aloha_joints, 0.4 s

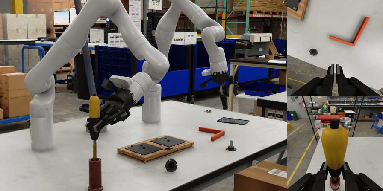R joints 25 44 8 92 52 78 44, 537 -422 970, -1 -87 -49, -100 1 0, 31. L joints 9 23 3 106 9 41 138, 521 309 930, 18 10 -98, -49 87 0, 5. Camera 1469 -1156 1275, -69 70 -18, 71 71 1
[0.163, 0.407, 0.052, 1.854, 0.153, 0.720, 2.408, 0.06, 0.440, 0.768, 0.146, 1.611, 0.901, 1.361, 0.767, 0.36]

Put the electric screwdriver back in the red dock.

[0.175, 0.406, 0.066, 1.855, 0.147, 0.719, 2.412, 0.09, 0.441, 0.861, 0.144, 1.629, 0.908, 1.290, 0.679, 0.00]
